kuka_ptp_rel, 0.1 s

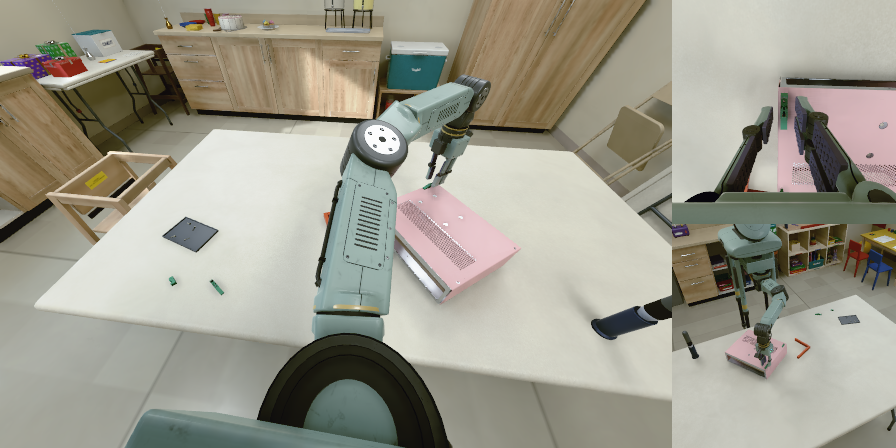R joints -5 106 104 50 69 90 10, 862 -226 133, 0 0 -100, -80 -60 0, 27. Torso joints 611. Base. Camera 233 11 578, 65 9 -75, 13 -99 0

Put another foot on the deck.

PTP_REL {A1 0.06, A2 0.20, A3 -0.11, A4 -0.18, A5 -0.07, A6 0.27, A7 0.08}
